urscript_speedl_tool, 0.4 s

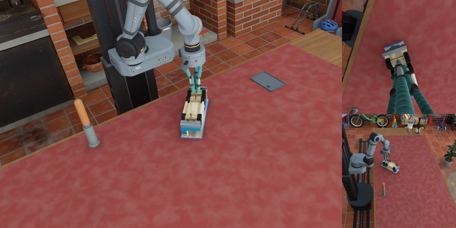R 10 804 1149, 0 100 0, 98 0 21, 11. Base. Camera 906, -8 63 77, 99 13 0

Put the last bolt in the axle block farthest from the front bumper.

speedl(in_tool([0.000, 0.000, -0.070, 0.00, 0.00, 0.00]), a=5)
rq_move(233)
set_base([0.000, 0.000, 0.000])
